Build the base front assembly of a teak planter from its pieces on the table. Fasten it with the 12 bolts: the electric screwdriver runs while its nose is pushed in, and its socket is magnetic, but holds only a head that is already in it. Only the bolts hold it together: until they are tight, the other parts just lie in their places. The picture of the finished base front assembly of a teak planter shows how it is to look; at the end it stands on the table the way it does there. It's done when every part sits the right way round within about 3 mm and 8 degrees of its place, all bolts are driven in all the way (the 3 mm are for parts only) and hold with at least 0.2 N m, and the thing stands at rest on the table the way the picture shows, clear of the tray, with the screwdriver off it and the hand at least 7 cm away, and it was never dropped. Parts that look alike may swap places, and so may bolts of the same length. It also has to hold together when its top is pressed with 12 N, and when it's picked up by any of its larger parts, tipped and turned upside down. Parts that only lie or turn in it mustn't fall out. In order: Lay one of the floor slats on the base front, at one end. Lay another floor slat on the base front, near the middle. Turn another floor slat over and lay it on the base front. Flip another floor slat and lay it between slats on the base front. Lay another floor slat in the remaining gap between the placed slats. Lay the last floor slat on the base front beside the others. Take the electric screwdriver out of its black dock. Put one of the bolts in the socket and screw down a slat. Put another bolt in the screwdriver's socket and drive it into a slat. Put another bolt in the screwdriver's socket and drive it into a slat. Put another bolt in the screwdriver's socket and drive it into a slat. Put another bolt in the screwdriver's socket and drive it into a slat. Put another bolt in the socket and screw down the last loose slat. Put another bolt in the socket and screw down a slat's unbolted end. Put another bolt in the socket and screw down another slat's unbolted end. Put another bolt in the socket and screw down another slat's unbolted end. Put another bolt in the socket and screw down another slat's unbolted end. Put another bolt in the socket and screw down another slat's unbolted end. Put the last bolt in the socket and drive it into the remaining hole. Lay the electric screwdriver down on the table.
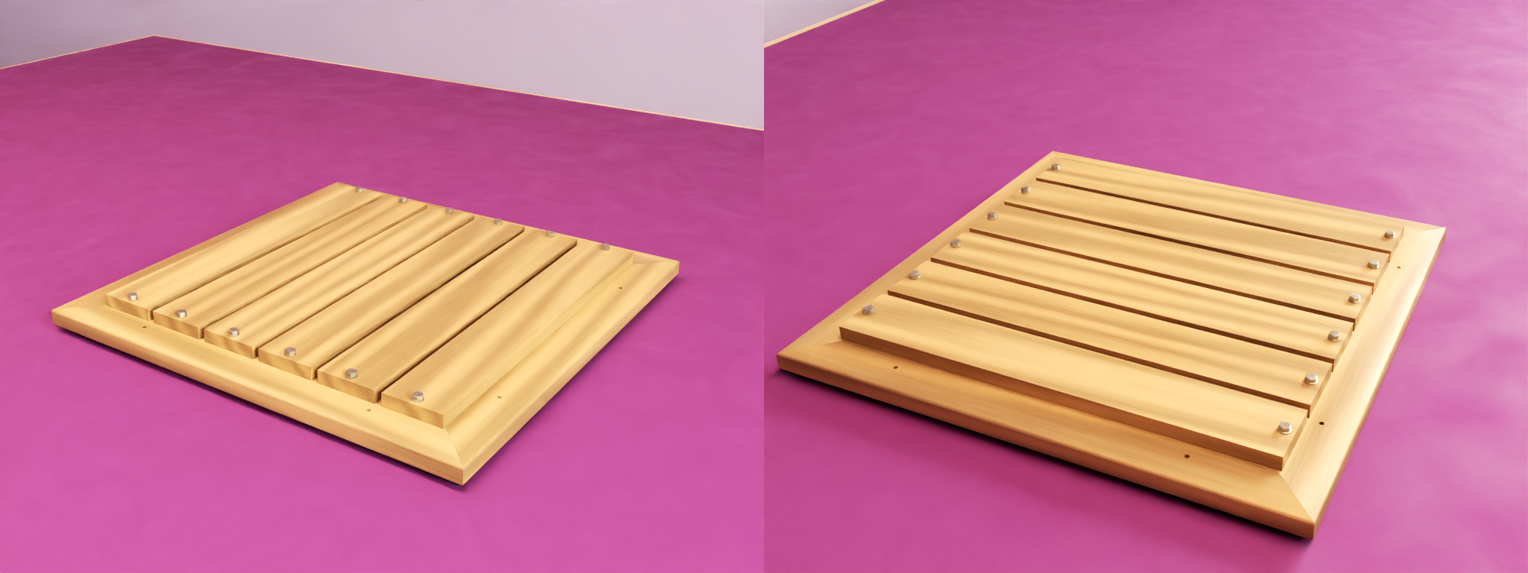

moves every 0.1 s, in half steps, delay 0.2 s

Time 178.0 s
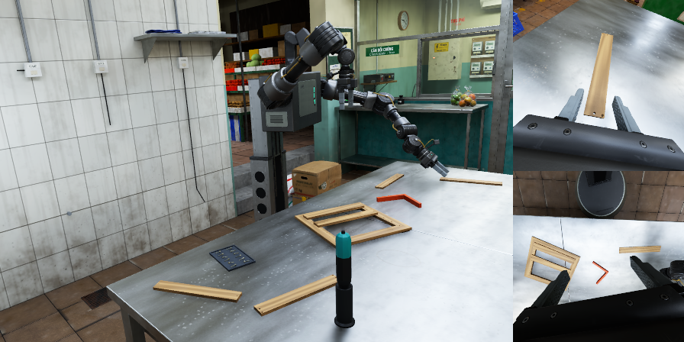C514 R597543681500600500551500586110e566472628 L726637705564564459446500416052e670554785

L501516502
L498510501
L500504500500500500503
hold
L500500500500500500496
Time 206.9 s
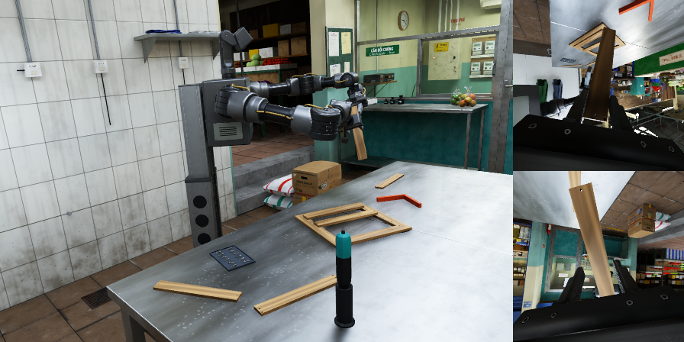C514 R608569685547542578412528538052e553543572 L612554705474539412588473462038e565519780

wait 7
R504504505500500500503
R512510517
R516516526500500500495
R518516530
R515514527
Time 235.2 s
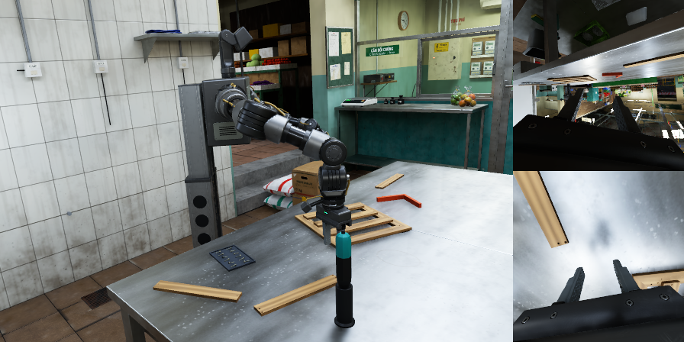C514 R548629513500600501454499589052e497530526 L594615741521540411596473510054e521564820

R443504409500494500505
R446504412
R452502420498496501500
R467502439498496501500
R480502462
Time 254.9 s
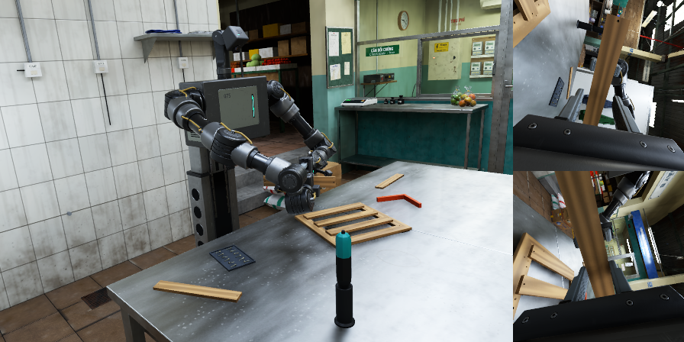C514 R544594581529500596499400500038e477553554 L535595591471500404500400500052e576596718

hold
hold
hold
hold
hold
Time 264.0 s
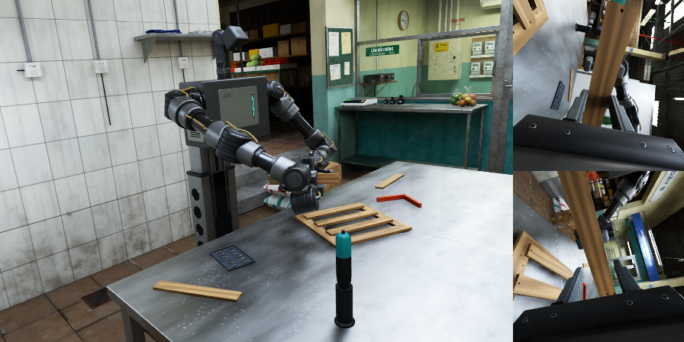C514 R545594579528500596500400500054e478553554 L537596591466502406491400501038e581592717

R489500472 L515520508503536461500
R487502473500502500500 L516520510502536460500
R485504473500504500500 L518520509503536461500
R481508472500508500500 L519522509503536461500
R477510474500508500500 L519522509503538461500
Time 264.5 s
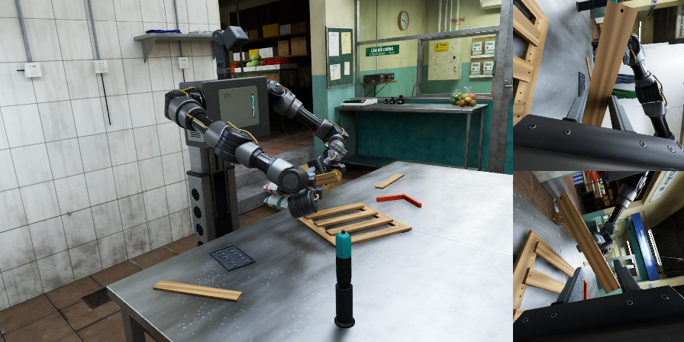C514 R542595572528500596500400500054e477553554 L541601593442519421460408507038e593577709

R473512475500510500500 L520522511503538461500
R470512476500512500500 L520520511503536461500
R468514476500514500500 L520520511503536461500
R466514477500514500500 L522520510503536461500
R468514476500514500500 L524520509503536461500
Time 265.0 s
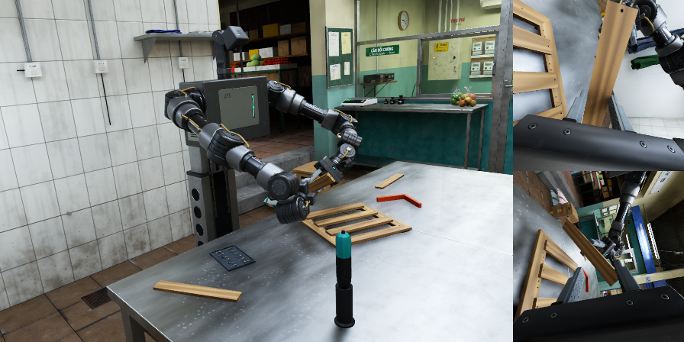C514 R536597565537500593500400500054e467554548 L546607596430542443437426522038e600561697

R468512476500514500500 L524522509503536461500
R468514478500512500500 L524522509503536461500
R466514479500512500500 L526522511503536461500
R466514479500514500500 L526520511503536461500
R466514477500514500500 L526518509503536461500
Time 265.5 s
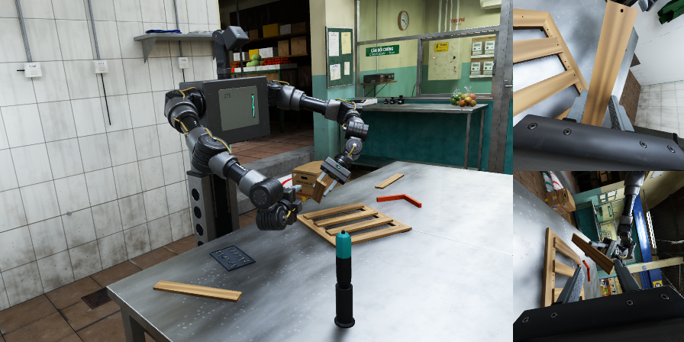C514 R528601560547500588500400500054e458556544 L552612598433564464426446541038e601549685

R468514476500514500500 L526518509503536461500
R468514476500514500500e463516497 L528518508503536461500
R466516477500514500500 L531520507500536460500
R466516477500514500500 L531518507500536460500
R468514478500514500500 L532518509503536461500
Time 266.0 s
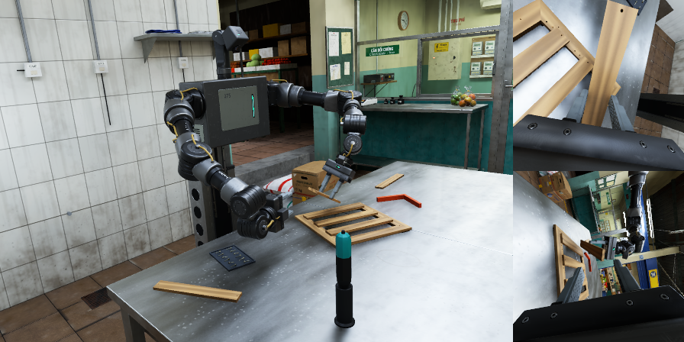C514 R519605553559500581500400500054e445561542 L560617601452587486430473566038e597534668

R470512478500514500500e449518499 L530516508503536461500
R471512480500512500500 L530518508503536461500
R473512481500510500500 L531516505501536462500
R478508484500508500500 L531522505501532464500
R484506488500508500500 L528528504501530468500
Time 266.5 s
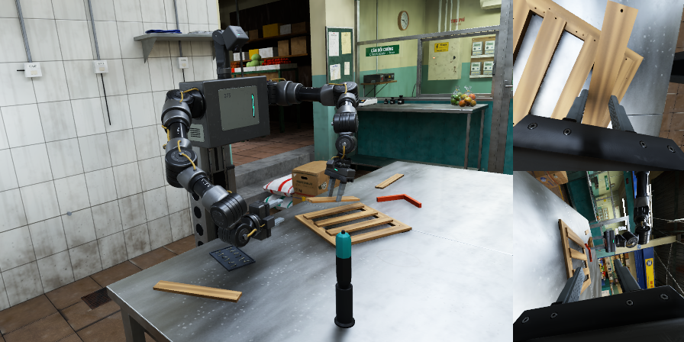C514 R511609548568500573500400501054e434565541 L568622603482598498450492586038e590526658

R487506491500506500500 L518538503502520479500
R489506493500504500500e477508501 L507540502501508489500
R494502495 L500530500
hold
hold
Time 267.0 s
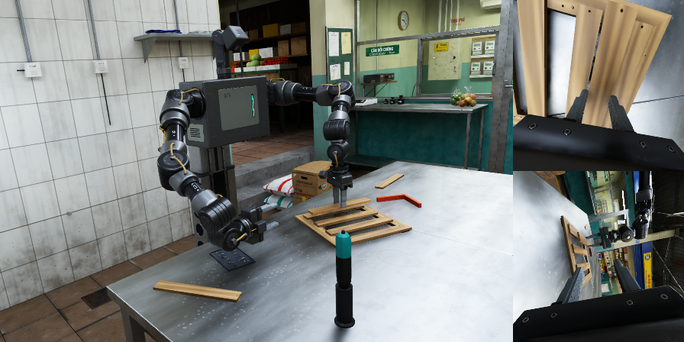C514 R508610545572500570500400500054e428567542 L573631603501600501465500594038e586529652

L501500502
hold
hold
hold
hold
hold
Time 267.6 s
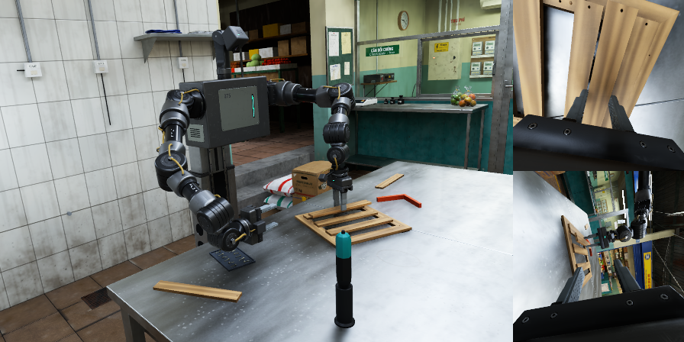C514 R508610545572500569500400500054e428567542 L573632603501600501465500594038e586529653

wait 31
L498502501
L498512501501502502500
L497520499499502504500
L497520499499500504500
L500516500
L500514500
L500510500
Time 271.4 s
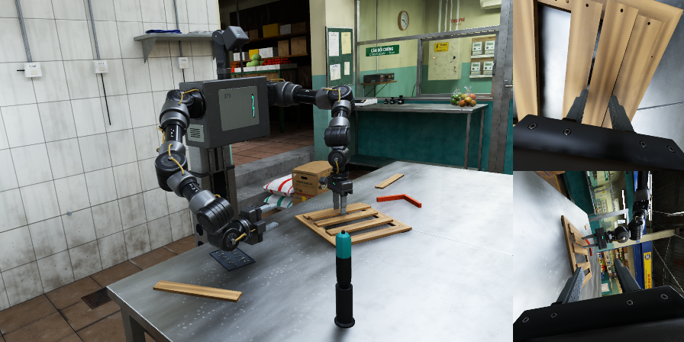C514 R508610545572500569500400500054e428567542 L572636603499600501465499594038e585532652

hold
hold
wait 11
L498502501500500500515
L498502501500500500507
hold
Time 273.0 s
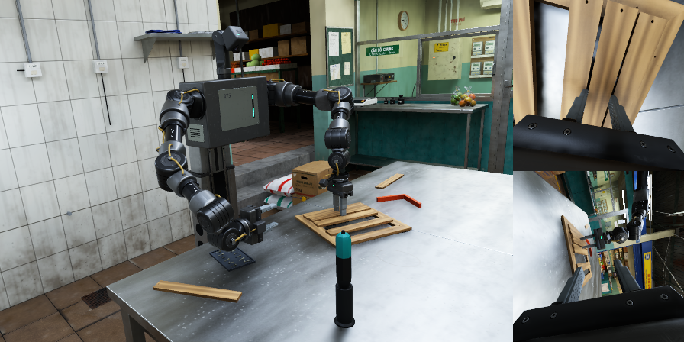C514 R508610545572500569500400500054e428567542 L572637603499600500465499594038e585533652

hold
hold
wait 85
L502498499
L502482499
L503462501
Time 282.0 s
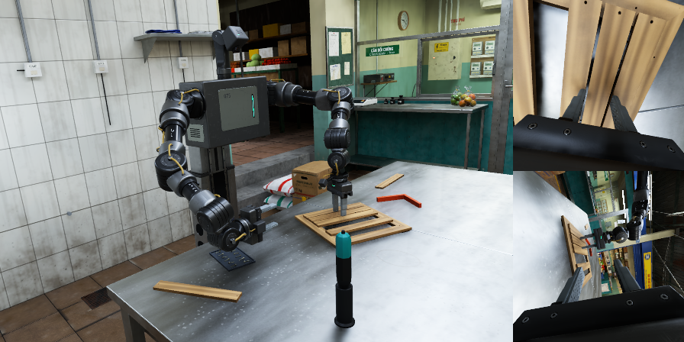C514 R508610545572500569500400501054e428567542 L572637603499600500465499594045e585533652

L504448507500494500500
L509448514500486500500
L518466526500474500500
L530486537500462500504e528488535
Re498502501 L541498550503450501500
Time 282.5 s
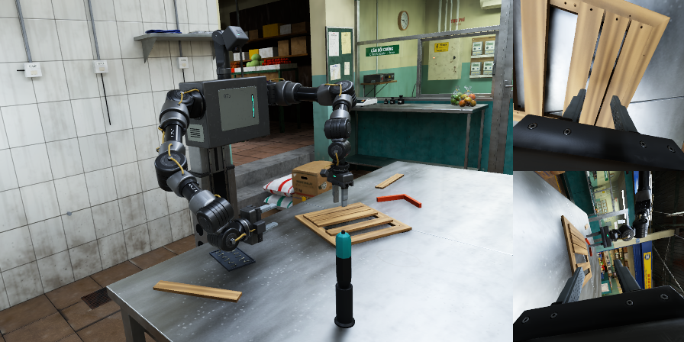C514 R507610545572500569500400500054e428567542 L573627605499600500459500591045e588527655

L547502559501440502500
L548504567500436500500
R499496498 L549498564499436498500e537500566
Re501500502 L547502565502436499500
L549504564502436499500e531504566
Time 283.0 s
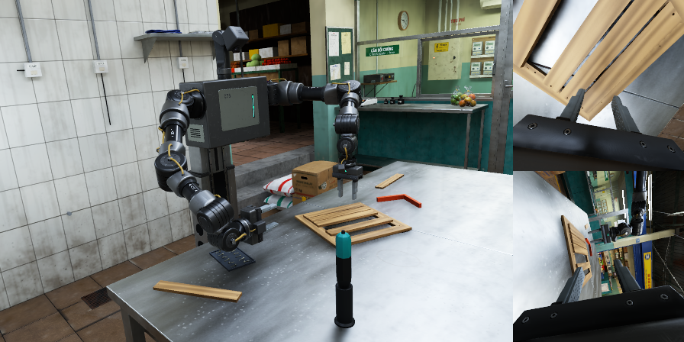C514 R508610545572500570500400500054e429566542 L585626621499600500418499557049e599527672

Re492514500 L548506567502436499500
L549498562500438500500
L549500564500436500500
L550506568500436500504
L549502564500436500500
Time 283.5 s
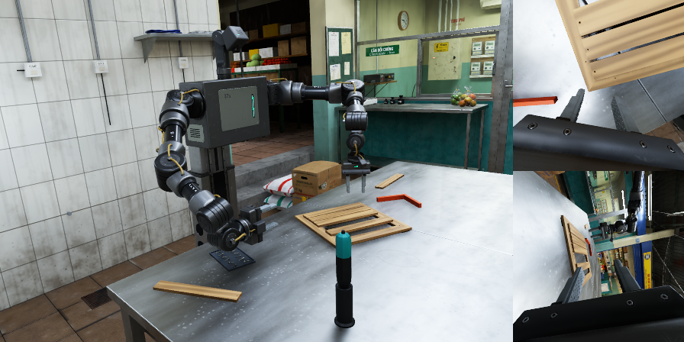C514 R507610545572500570500400500054e428567542 L598627637499600500400499503049e606528690

L549502562500436500500
L549500562502436499500
L549500564502436499500
L549500564500436500500
L549502564499436498500
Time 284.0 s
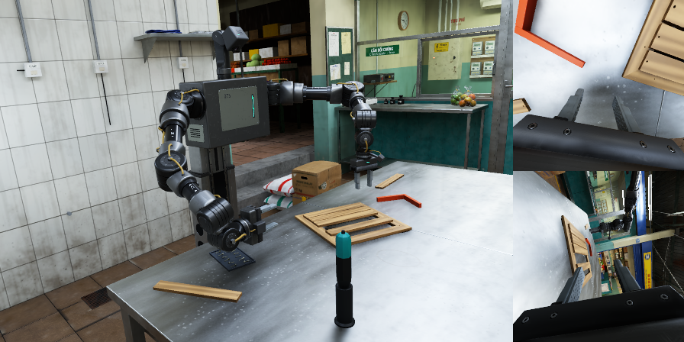C514 R508610545572500569500400500054e428567542 L610627654499600500414499448053e610530707

L549502562500436500500
L549502564500436500500
L549502564502436499500
L549502564502436499504
L549502564500436500500
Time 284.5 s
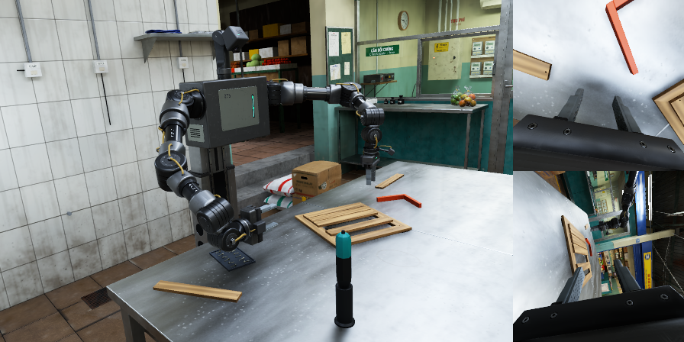C514 R508610545572500569500400500054e428567542 L623628670499600500457500410053e610531723

L549502564499438498500
L551502564499436498500
L549502562500436500500
L549502562500436500500e496498526
L549502564502436499500
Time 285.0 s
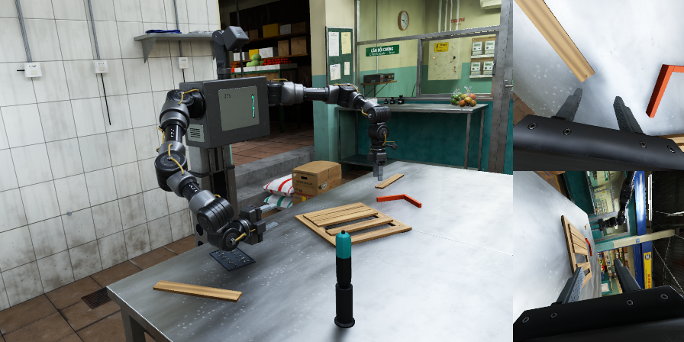C514 R508610545572500569500400501054e428567542 L636628687500600500513500401057e608533734

L549502564502436499500
L546502561500440500500
L541502552499446498500
L533502544499456498500
L525500532500468500500
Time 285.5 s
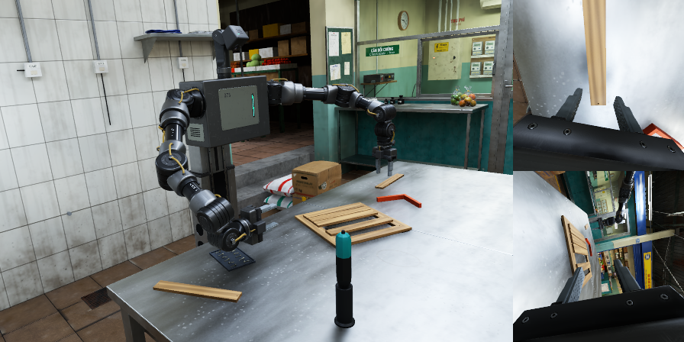C514 R508610545572500569500400501054e429567542 L647629701500600500559500419057e607533738

L517500520500480500500
L507500510502490499500
hold
hold
hold
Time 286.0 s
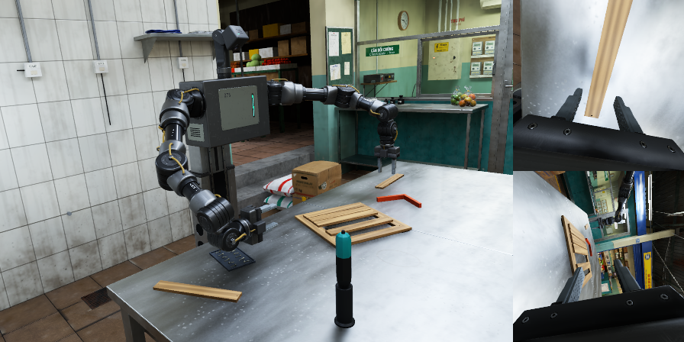C514 R508610545572500569500400500054e429567542 L651629707500600500575500434057e607534739

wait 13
L500500500500500500503
L506508506
L515518516500500500494
L525530526
L531538532
L528540529499500498500
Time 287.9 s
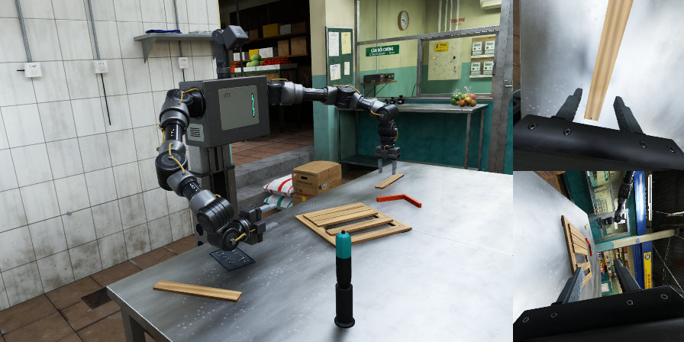C514 R508610545572500569500400501054e429567542 L653631709500600500575500434057e607536737

L519536521
L510528512
L504520505
L500514500
hold
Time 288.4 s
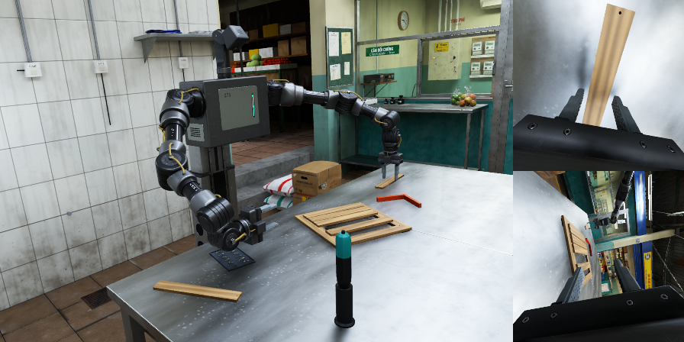C514 R508610545572500569500400501054e429567542 L658640715501600500575500433051e607541732

L500500500500500500503
hold
hold
L500500500500500500496
hold
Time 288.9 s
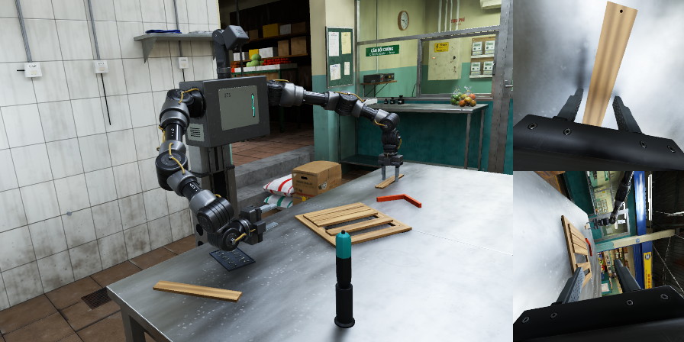C514 R508610545572500569500400501054e429567542 L658641715501600500575500433054e607542732

hold
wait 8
L500500500500500500494
hold
hold
hold
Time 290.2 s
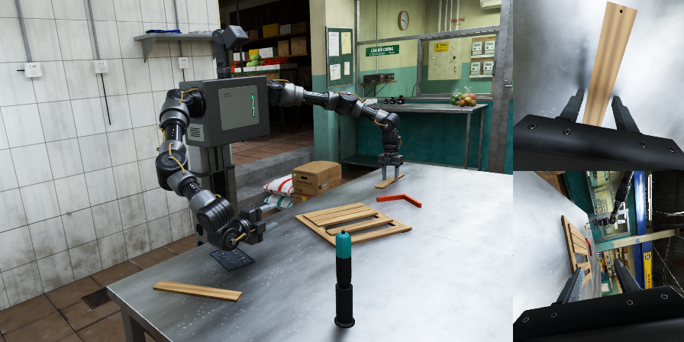C514 R508610545572500569500400501054e429567542 L658642715501600500575500433048e607542731

L500500500500500500494
hold
L498500501500500500494
hold
hold
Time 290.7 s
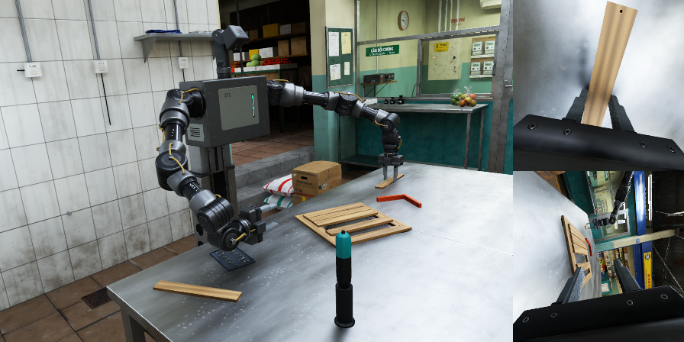C514 R508610545572500569500400500054e429567542 L658642715501600500575500433039e607542732

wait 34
L500492500
L499476498
L499456496
L496440493500504500500
L491438486500512500500
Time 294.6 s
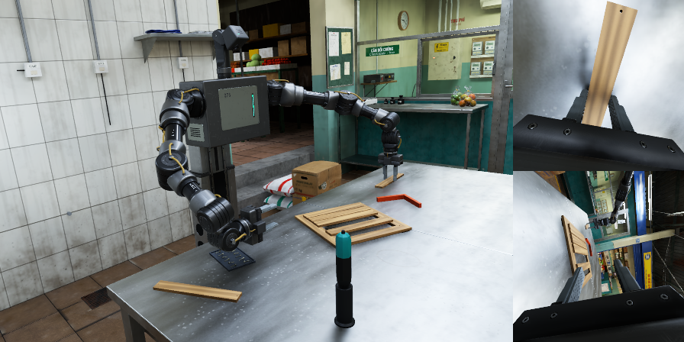C514 R508610545572500569500400500054e429567542 L658638715501600500575500433038e607539734

L483456472500524500500
L474476456500534500500
L465490442501544502500e503484495
Re496506501 L462496437501550502500
L458498433500552500500
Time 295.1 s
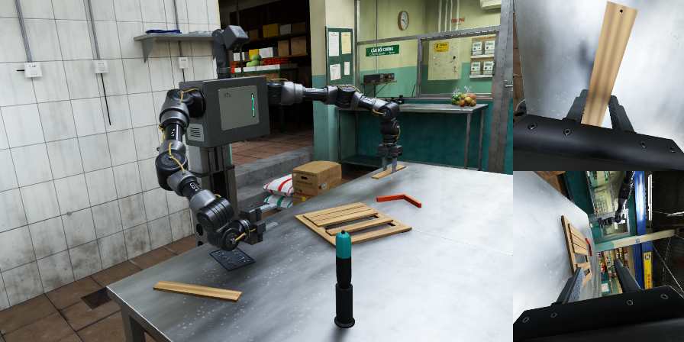C514 R508610545572500569500400501054e428567542 L654628708501600500561499421038e607532737

L460496433498552501500
L459502435498552501500
L460500433500554500500
L460498433500552500500
L460496433501552502500
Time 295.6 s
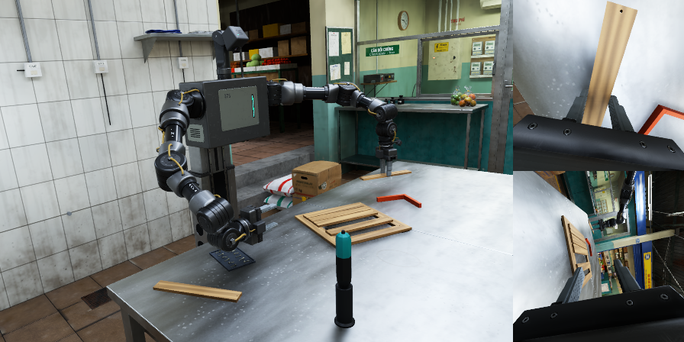C514 R508610545572500569500400501054e428567542 L644628691501600500518499402038e609531731

L458496433501552502500
L458496433500554500500
L461496435498552501500
L461496435498552501500
L460498433500552500500
